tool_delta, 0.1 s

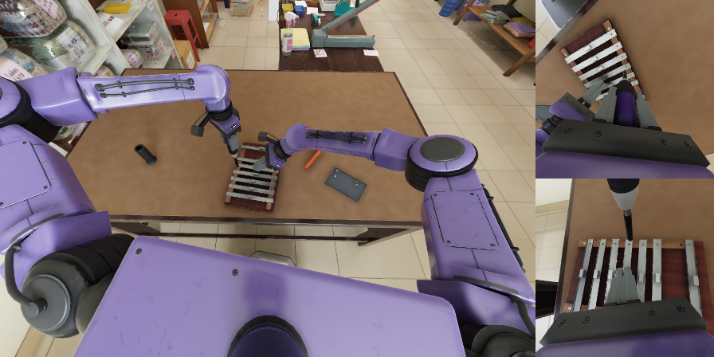R -40 600 378, -66 75 -4, -5 1 100, 1. L -123 474 395, 3 100 1, -69 1 73, 31. Base. Camera 679, 0 88 48, 100 0 0

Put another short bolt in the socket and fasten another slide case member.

R507497513500504498504 L503501503498501500490 B500500500
